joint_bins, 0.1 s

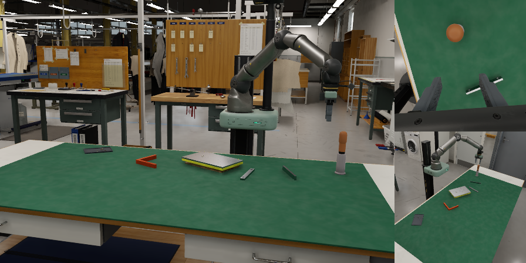R joints -55 45 -15 73 12 64 130, 471 457 257, 0 0 -100, 100 -2 0, 58. Torso joints 575. Base. Camera 2297 287 532, -95 -23 -20, -24 97 1

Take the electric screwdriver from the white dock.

126 135 128 115 128 134 132 135 128 128 128 128
